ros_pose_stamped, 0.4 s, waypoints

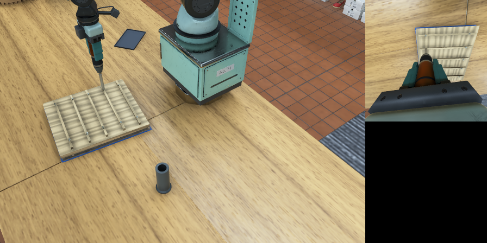R 326 -170 203, 1 1 -100, -1 100 1, 35. Camera 645 818 912, -39 -57 -73, -82 57 -1
pose: {position: {x: 0.3259, y: -0.1700, z: 0.2033}, orientation: {x: -0.003, y: 1.000, z: 0.005, w: 0.005}}
gripper: {position: 0.0353}

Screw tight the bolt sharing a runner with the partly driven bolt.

pose: {position: {x: 0.3258, y: -0.1700, z: 0.2012}, orientation: {x: -0.002, y: 1.000, z: 0.003, w: 0.006}}
gripper: {position: 0.0002}
